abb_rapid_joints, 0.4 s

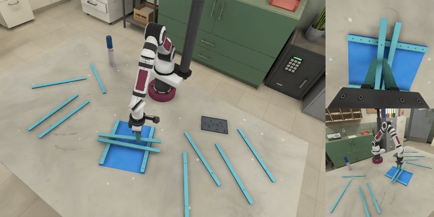R joints -15 39 108 -7 39 65, 374 105 43, -1 3 -100, 89 45 0, 17. Camera 809 435 902, -59 -30 -75, -54 84 9
MoveAbsJ [-14.7,39.0,108.0,-6.9,38.8,65.0], vmax, fine, tool0;
g_MoveTo 16.5;

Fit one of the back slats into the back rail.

MoveAbsJ [-14.9,39.9,107.8,-6.6,37.9,65.5], vmax, fine, tool0;
g_MoveTo 0.0;
